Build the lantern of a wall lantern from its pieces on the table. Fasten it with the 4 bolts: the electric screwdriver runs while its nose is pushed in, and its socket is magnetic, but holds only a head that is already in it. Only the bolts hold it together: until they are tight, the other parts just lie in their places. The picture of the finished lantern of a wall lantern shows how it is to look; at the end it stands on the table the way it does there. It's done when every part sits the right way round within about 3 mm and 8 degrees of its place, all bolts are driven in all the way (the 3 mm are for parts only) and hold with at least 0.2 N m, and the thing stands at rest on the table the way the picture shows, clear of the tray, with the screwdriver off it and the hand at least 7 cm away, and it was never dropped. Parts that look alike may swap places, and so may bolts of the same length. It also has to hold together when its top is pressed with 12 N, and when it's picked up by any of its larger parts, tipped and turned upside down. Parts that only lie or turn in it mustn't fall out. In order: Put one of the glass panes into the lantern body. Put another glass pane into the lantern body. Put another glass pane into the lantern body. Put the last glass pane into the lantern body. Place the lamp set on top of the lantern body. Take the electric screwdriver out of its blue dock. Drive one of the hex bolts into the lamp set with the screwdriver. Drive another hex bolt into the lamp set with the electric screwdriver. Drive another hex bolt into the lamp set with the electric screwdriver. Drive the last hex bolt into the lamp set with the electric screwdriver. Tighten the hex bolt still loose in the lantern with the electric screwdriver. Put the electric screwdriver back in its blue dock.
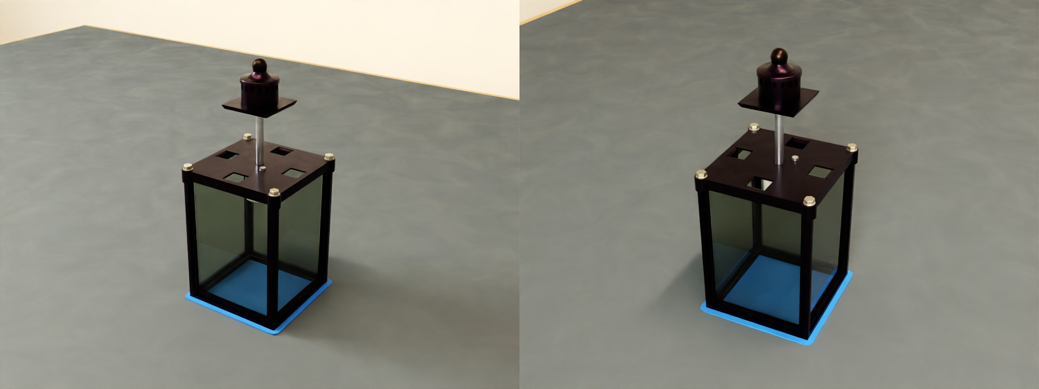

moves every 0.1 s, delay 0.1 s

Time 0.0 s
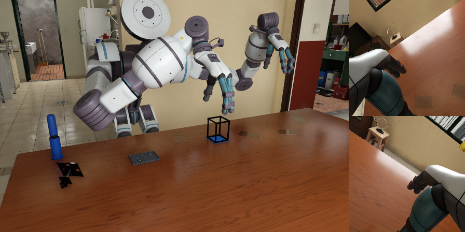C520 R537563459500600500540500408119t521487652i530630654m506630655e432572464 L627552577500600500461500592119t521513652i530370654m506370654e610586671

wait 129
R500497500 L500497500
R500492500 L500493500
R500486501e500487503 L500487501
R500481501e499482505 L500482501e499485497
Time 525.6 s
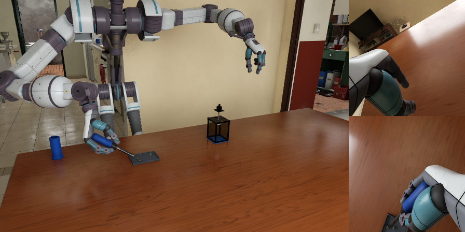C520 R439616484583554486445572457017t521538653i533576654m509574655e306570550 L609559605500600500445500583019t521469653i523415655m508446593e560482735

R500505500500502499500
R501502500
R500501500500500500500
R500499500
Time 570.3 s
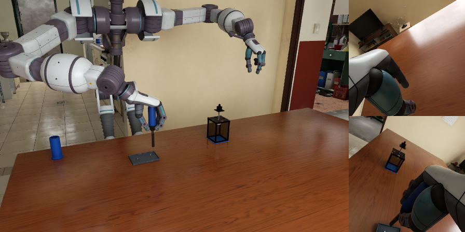C520 R477599495514599508596485522017t521538653i533575654m510574655e339534510 L609559605500600500445500583019t521469653i523415655m508446593e560482735

R495502503500495500500
hold
hold
hold
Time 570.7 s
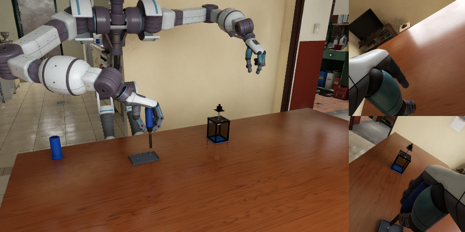C520 R475600496514599508595484528017t521538653i533575654m510574655e337536511 L609559605500600500445500583019t521469653i523415655m508446593e560482735

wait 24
R500501500
R500504499
R500506499
R499505500e500500500
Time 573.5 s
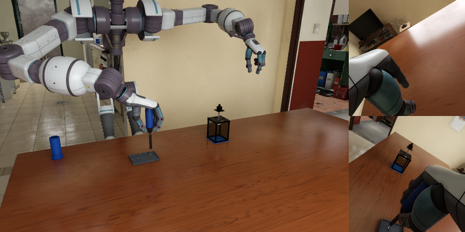C520 R476601496514599508595485528017t521538653i533575654m510574655e337536511 L609559605500600500445500583019t521469653i523415655m508446593e560482735

R499505500
R499505500
R500506500
R500506500499500500500
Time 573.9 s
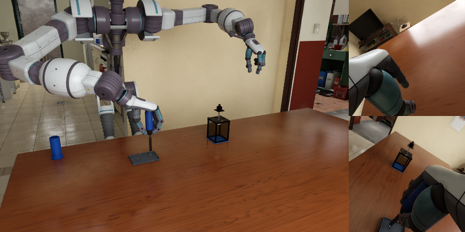C520 R475603496514599508595485528017t521538653i533575654m510574655e338537511 L609559605500600500445500583019t521469653i523415655m508446593e560482735

R500505500
R500504500
R500503500
R500502500
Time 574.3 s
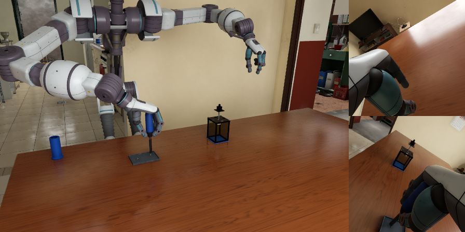C520 R476606496514599507595485528017t521538653i533575654m510574655e338538512 L609559605500600500445500583019t521469653i523415655m508446593e560482735

R500502500
R500501500
R500502500
R500499500
